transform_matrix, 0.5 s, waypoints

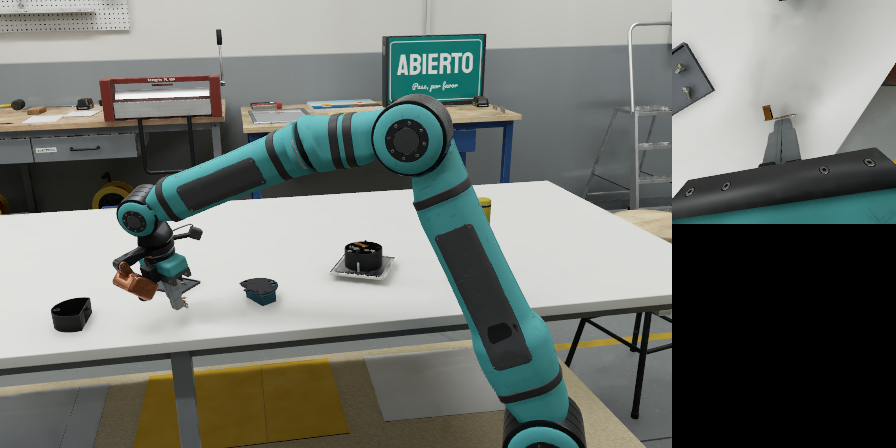R 427 660 39, 15 -17 -97, -77 -64 -1, 0. Camera -814 509 607, 94 -15 -32, -16 -99 -2
matrix: 0.622 -0.767 0.154 0.427 -0.749 -0.641 -0.168 0.660 0.228 -0.011 -0.974 0.039; gripper: 0.000

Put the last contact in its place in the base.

matrix: 0.219 -0.976 -0.006 0.452 -0.974 -0.219 0.055 0.578 -0.055 -0.006 -0.998 0.091
